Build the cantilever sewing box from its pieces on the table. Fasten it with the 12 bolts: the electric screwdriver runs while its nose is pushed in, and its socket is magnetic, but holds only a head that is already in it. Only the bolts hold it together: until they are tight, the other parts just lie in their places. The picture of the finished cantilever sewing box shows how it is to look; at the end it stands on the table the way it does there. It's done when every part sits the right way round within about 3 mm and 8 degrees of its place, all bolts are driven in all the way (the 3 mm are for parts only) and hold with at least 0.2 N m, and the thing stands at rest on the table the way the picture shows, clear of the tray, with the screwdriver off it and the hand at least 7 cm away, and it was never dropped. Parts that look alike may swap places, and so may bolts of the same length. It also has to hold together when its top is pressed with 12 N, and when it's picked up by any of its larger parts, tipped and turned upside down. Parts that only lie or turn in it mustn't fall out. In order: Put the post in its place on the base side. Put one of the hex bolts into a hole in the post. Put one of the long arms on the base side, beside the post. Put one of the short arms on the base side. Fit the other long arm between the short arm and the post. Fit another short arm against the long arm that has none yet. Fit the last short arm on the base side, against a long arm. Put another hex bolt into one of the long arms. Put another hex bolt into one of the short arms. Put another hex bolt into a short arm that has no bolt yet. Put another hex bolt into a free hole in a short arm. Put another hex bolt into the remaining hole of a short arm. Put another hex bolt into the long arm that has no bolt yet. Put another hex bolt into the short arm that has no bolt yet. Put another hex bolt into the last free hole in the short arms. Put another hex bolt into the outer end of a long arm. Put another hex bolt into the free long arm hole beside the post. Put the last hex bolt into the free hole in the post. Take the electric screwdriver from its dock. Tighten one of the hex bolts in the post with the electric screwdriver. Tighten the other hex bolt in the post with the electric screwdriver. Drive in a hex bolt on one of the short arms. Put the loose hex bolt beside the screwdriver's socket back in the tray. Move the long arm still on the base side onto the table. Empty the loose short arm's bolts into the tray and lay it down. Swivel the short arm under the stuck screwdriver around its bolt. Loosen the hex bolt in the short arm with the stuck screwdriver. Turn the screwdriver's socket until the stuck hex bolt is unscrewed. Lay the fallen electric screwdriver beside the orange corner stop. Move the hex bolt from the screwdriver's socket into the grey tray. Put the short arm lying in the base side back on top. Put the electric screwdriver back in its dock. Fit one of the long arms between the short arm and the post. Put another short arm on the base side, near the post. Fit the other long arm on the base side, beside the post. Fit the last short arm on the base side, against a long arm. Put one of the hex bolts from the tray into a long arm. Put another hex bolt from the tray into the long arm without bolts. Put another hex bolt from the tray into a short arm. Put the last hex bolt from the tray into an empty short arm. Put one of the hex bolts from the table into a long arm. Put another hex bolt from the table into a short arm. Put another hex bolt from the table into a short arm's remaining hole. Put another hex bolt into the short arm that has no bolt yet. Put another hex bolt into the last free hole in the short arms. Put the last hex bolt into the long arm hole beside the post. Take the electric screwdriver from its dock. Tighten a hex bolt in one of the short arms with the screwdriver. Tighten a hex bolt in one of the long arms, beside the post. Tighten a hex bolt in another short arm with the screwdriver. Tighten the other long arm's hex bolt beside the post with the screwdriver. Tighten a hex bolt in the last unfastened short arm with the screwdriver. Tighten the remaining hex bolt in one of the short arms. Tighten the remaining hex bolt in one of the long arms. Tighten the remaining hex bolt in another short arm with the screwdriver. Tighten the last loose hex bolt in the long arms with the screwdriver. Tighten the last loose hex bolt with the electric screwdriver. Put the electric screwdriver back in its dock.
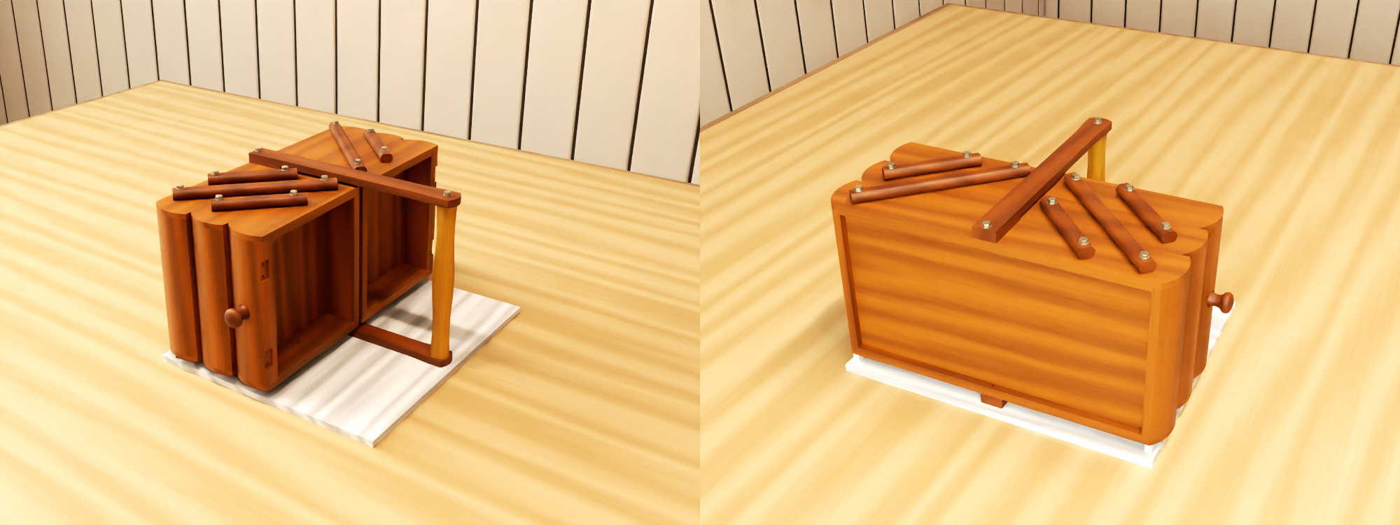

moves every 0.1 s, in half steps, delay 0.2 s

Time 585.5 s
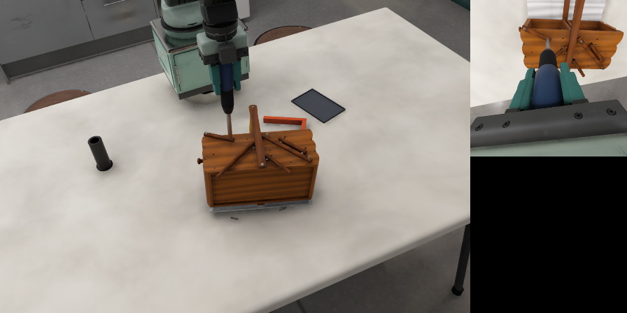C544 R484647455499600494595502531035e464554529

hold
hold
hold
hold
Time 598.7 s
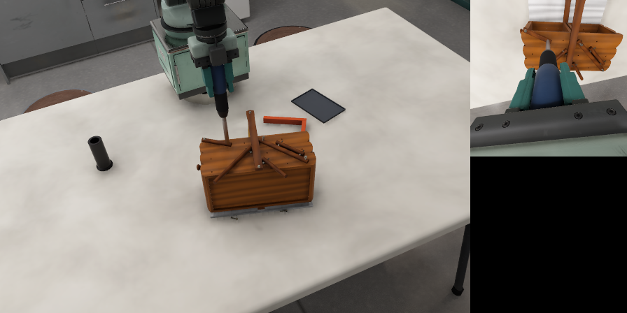C544 R479651458504600492595499531035e461552532

R499500501500500497500
hold
R500500500
R500502500
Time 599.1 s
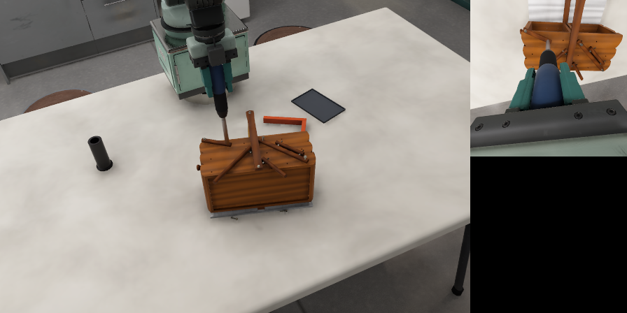C544 R479651458505599491595498531035e460552532

R499502501
hold
hold
hold
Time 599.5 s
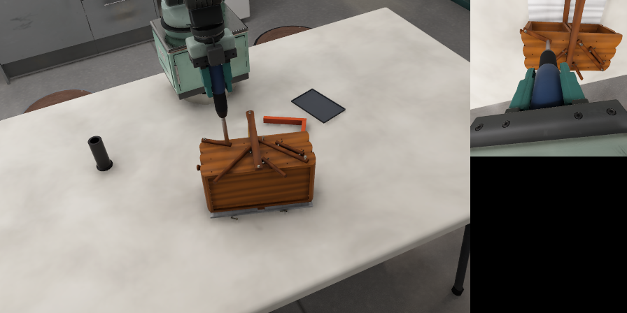C544 R479651459505599491595498531035e460552533

hold
hold
hold
hold
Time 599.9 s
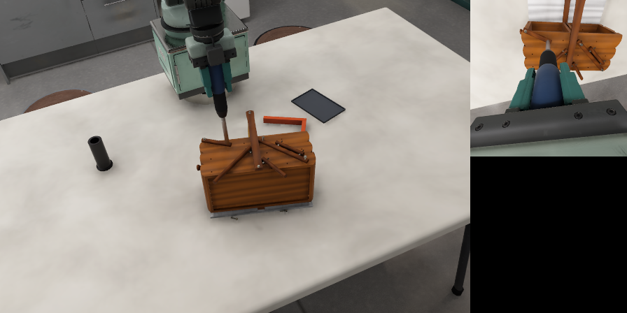C544 R479651459505599491595498531035e460552533

hold
hold
hold
hold
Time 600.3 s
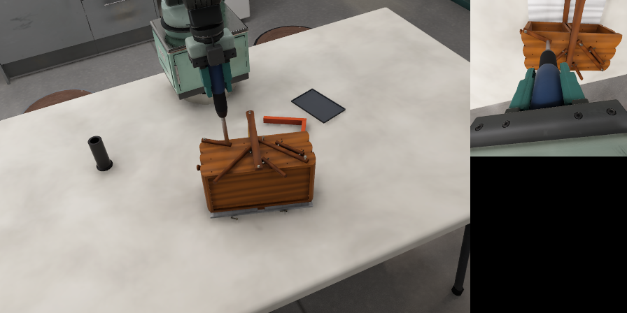C544 R479651459505599491595498531035e460552533

hold
hold
hold
hold
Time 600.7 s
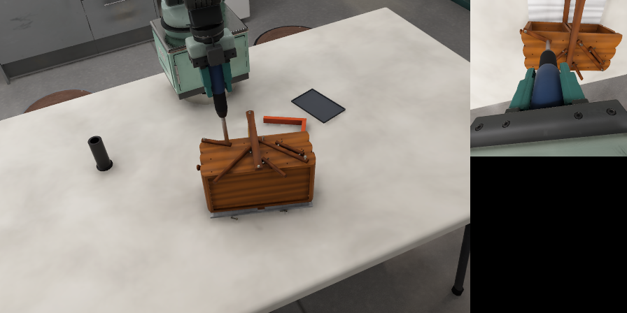C544 R479651459505599491595498531035e460552533

hold
hold
hold
hold
